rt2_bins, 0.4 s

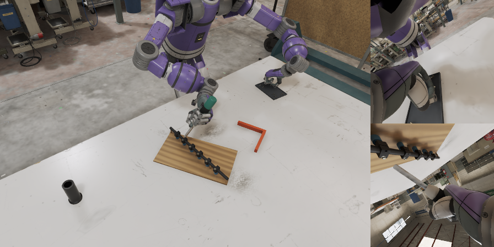R 578 -425 962, 16 -95 28, 95 6 -32, 0, tips 35 64 103, 20 37 69, 5 36 68, -9 33 62. L 411 227 761, -3 -1 -100, 95 30 -3, 0, tips 18 -40 105, 19 -54 107, 7 -45 64, -10 -43 57. Base. Camera 1149 -800 1596, -61 39 -69, 53 85 1

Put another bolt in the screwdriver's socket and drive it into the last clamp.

0 128 128 128 128 128 128 255 128 128 128 128 128 128 129 128 128 128 128 128 128 128 139 128 128 128 255 128 127 127 129 129 127 128 128 127 128 128 127 128 128 128
